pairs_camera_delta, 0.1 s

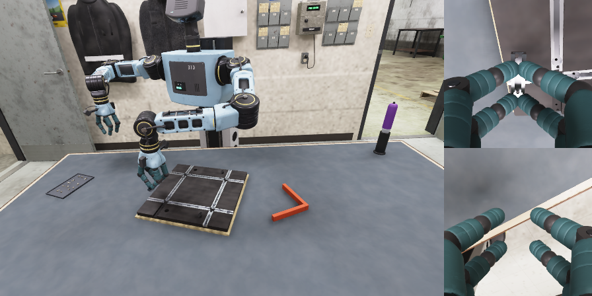R -527 -83 1102, 5 89 46, -86 -19 47, 22, tips 19 -20 131, 19 19 131, -19 20 131, -19 -19 131. L -235 120 815, -3 87 49, 91 23 -35, 0, tips 18 7 129, 19 -7 128, -19 -7 129, -19 7 128. Base. Camera 548, -5 -89 -46

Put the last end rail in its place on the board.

R: position x=+0 y=+0 z=+0 rotation rx=+0.1 ry=-0.1 rz=+0.1 grip=+1 thumb thumb_x=+0 thumb_y=+0 thumb_z=+1 index index_x=+0 index_y=+0 index_z=+0 middle middle_x=+0 middle_y=+0 middle_z=+0 ring ring_x=+0 ring_y=+0 ring_z=+0 | L: position x=+21 y=+31 z=-42 rotation rx=+0.6 ry=-6.5 rz=-1.5 thumb thumb_x=+0 thumb_y=-9 thumb_z=-4 index index_x=+0 index_y=+14 index_z=-7 middle middle_x=+0 middle_y=+15 middle_z=-8 ring ring_x=+0 ring_y=-15 ring_z=-8 | base forward=+0 left=+0 turn_left=+0.0
